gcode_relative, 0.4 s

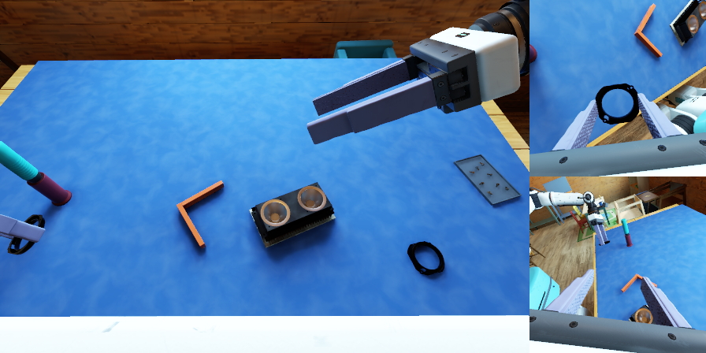R 384 -73 379, 0 87 -50, 89 -22 -39, 87. L 316 435 162, 0 -47 -88, -21 -86 46, 73. Base. Head 0 56. Camera 141 0 603, 56 0 -83, 0 -100 0

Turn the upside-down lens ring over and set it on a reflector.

T1 G91 G1 X-3.9 Y2.5 Z13.5 A3.7 B2.8 C-1.5 S93.4
T2 G91 G1 X13.3 Y-85.7 Z36.2 A-16.7 B6.1 C6.0 S67.6
